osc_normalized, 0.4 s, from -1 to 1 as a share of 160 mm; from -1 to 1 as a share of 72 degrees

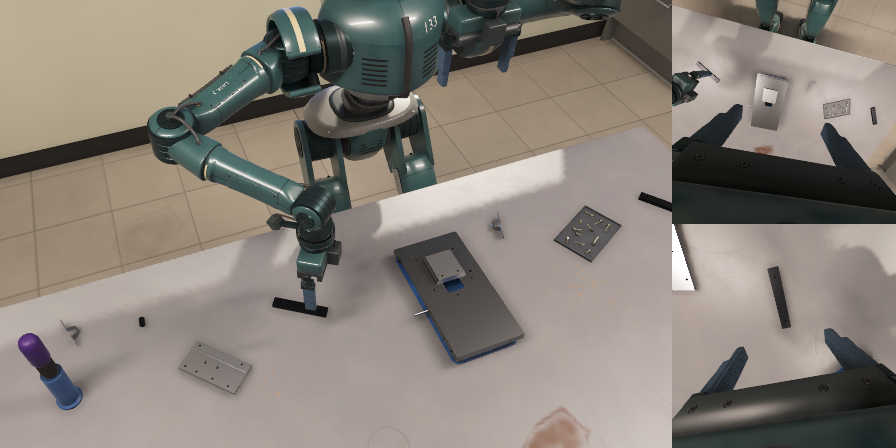R 440 -307 120, 0 1 -100, -83 55 0, 107. L 350 26 465, 0 0 -100, 0 100 0, 110. Base. Camera 1117 -523 1091, -62 23 -75, 36 93 0

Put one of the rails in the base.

[0.004, 0.007, -0.328, -0.004, 0.001, 0.000, 0.08, 0.000, 0.000, 0.000, 0.000, 0.000, 0.000, -1.00, 0.000, 0.000, 0.000]
